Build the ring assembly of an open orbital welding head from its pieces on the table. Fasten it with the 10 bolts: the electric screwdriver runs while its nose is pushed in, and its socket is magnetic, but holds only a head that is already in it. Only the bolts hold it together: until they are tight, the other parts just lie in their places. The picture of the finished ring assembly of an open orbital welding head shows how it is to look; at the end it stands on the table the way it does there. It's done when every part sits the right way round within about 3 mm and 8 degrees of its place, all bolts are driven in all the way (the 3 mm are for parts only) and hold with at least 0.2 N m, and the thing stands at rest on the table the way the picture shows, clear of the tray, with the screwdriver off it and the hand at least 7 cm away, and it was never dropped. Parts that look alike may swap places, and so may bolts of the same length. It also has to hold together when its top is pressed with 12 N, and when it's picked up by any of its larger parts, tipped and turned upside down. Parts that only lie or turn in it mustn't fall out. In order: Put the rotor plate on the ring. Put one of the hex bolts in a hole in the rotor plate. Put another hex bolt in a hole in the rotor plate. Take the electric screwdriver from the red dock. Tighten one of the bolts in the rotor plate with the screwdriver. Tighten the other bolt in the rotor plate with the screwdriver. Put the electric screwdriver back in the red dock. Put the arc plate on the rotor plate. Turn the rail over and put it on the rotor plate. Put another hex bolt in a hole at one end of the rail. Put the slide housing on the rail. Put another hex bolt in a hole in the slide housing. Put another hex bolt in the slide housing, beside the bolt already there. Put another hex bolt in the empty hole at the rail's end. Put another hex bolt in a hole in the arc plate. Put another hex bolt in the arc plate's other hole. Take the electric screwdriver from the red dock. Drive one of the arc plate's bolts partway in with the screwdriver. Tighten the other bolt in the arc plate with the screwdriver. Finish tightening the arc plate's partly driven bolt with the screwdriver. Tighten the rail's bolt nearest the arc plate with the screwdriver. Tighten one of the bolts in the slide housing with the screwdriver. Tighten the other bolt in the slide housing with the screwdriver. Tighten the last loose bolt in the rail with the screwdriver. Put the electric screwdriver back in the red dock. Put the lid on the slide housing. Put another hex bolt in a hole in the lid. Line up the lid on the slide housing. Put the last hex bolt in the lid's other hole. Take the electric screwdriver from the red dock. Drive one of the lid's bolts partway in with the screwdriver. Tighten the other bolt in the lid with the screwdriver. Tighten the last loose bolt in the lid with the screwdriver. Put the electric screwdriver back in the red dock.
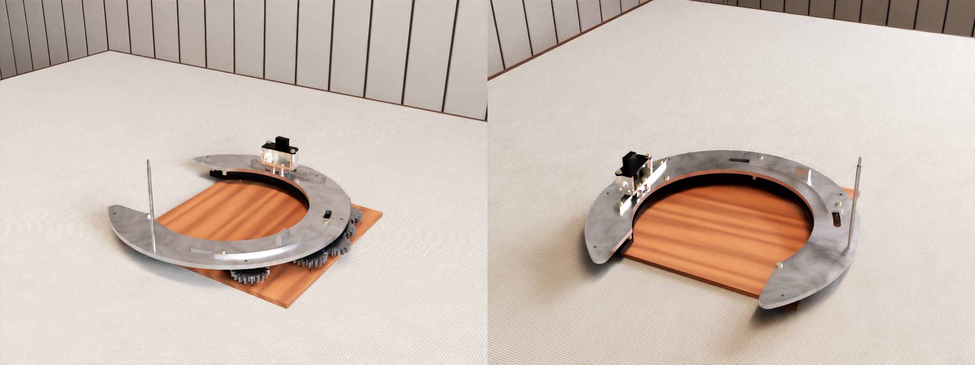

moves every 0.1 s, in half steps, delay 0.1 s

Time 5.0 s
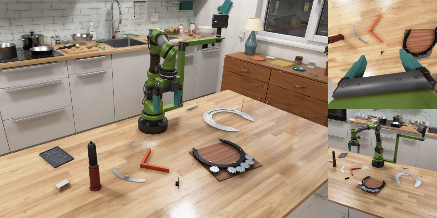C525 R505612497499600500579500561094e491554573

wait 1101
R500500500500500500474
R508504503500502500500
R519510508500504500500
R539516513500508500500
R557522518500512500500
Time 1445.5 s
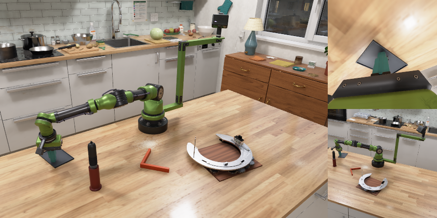C525 R379682501495598520401499483000e451614523

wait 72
R500498500
R500492500
R500488500
R500486498
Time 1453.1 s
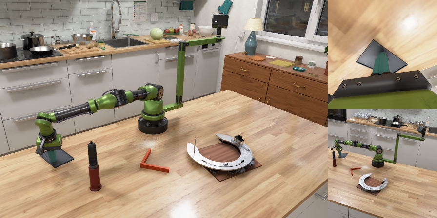C525 R379681501495598520401499483000e451613523

R500486498500500500514
R500490500500500498512
hold
R500498498500500500500
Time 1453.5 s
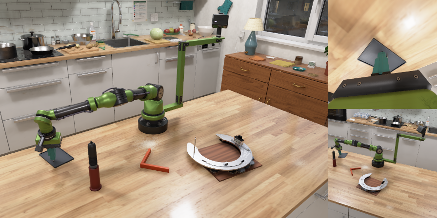C525 R379678501496598520401499483000e451612523

R500500498
R500500500
hold
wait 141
R498498502498502500500
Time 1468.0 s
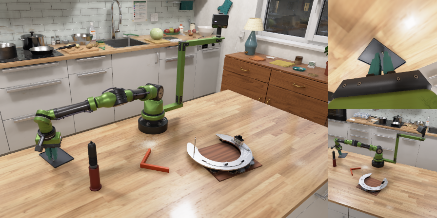C525 R379678501496598520401499483012e451612523

R495494508494506498500
R493494513488510497500e500494502
R488496519484516497500e504496498
R488496523482518499500e502496500
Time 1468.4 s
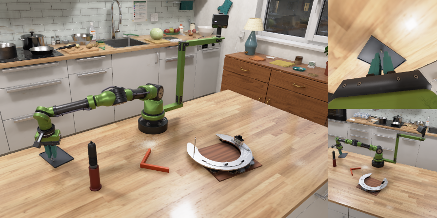C525 R378677503498599514401500489012e450611524

R486496525480516498500
R489504517484512499500
R493514511490508499500
R498514506494504500500
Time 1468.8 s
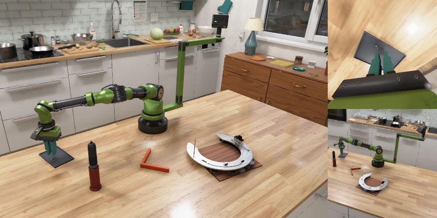C525 R376678507500600501400500500012e450609525

R500510504
R500506502
hold
R500502498
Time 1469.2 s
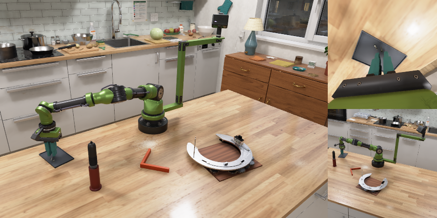C525 R376680508500600499400500502012e450609525

hold
hold
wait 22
R500504500
R502510500
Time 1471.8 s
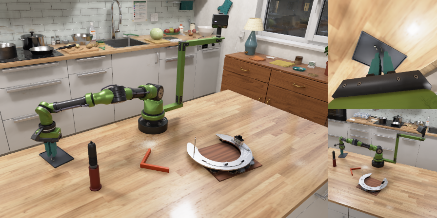C525 R375680508500600499400500501012e450610525

R502516500
R500518500
R500514502502498502500
R500508502
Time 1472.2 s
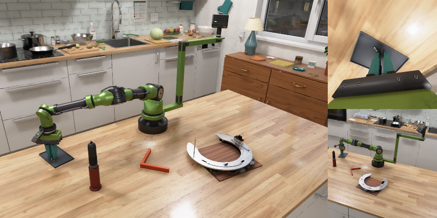C525 R376683508500600500400500501012e450611524

hold
hold
R500502500500500500488
hold
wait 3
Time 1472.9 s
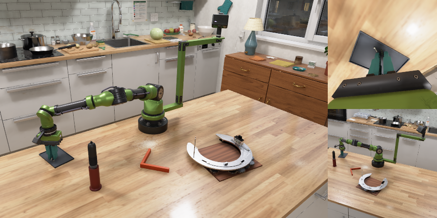C525 R376684508500600500400500501009e450611524

hold
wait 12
R498494500
R500482500500502500500
R510470501500510500500
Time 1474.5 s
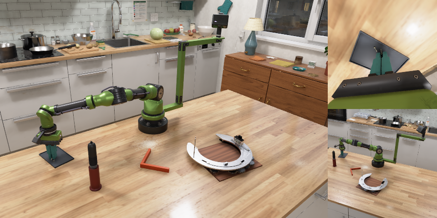C525 R376683508499600500400499501006e450611524

R524462502500522500500e529484490
R534462503500534500500
R546470504500544498500
R550480506502550498500
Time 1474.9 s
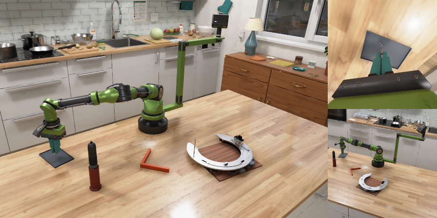C525 R382675509499600500402499521006e456607522

R550486504502550498500
R548492502500550498500
R548498502500552498500
R548502504502550500500
